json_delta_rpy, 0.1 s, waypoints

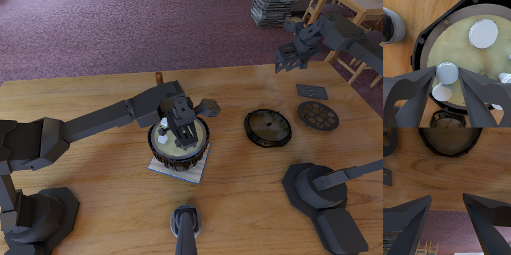R 441 -405 253, 34 6 -94, -18 98 0, 45. L 204 -6 185, 0 -1 -100, 96 28 0, 31. Head -6 54. Camera -87 -8 659, 59 -6 -81, -10 -99 0

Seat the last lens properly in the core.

{"right": {"rotation": {"roll": -0.1, "pitch": 0.3, "yaw": 0.8}}, "left": {"position": {"x": 0.0, "y": 0.2, "z": -2.8}, "rotation": {"roll": 0.5, "pitch": 0.1, "yaw": 0.0}, "grip": 0.45}, "head": {"pan": 0.7, "tilt": 0.0}}
